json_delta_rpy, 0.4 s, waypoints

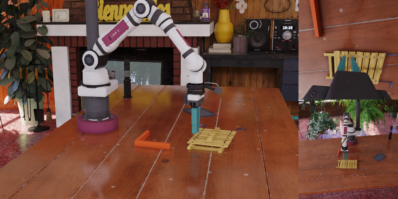R 418 -114 47, 0 -2 -100, 21 98 -2, 16. Camera 556 -1611 514, -20 95 -23, 98 20 -1

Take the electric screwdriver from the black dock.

{"arm": {"position": {"x": 6.1, "y": 82.6, "z": 22.9}, "rotation": {"roll": -0.5, "pitch": -1.1, "yaw": 21.9}, "grip": 0.69}}
